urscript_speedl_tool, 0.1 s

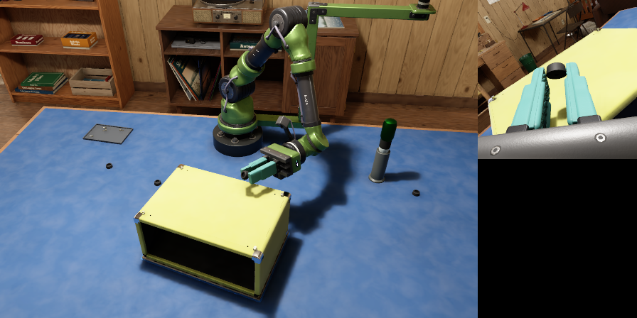R 17 620 743, -80 0 -60, -59 23 77, 20. Camera 814, -1 61 79, 100 1 0

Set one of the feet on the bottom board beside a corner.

speedl(in_tool([-0.082, -0.036, -0.009, 0.30, -0.01, -0.54]), a=5)
rq_move(207)
